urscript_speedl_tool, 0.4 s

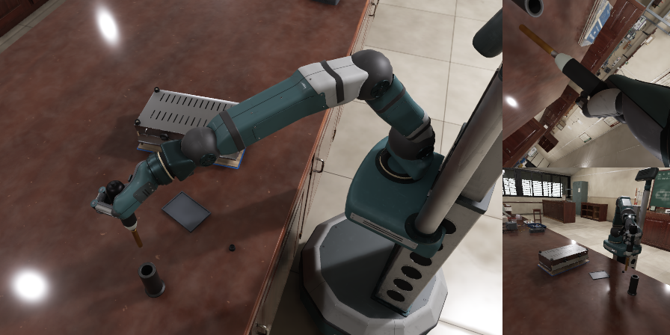R -315 648 459, -95 20 24, -21 17 -96, 0, tips 36 65 101, 20 36 71, 5 35 70. Base. Camera 944, -1 78 63, 100 1 0

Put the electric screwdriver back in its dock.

speedl(in_tool([0.009, 0.096, -0.045, -0.12, -0.02, -0.04]), a=5)
rq_move(255)
set_thumb([0.000, 0.000, 0.000])
set_index([0.000, 0.000, 0.000])
set_middle([0.000, 0.000, 0.000])
set_base([0.000, 0.000, 0.000])
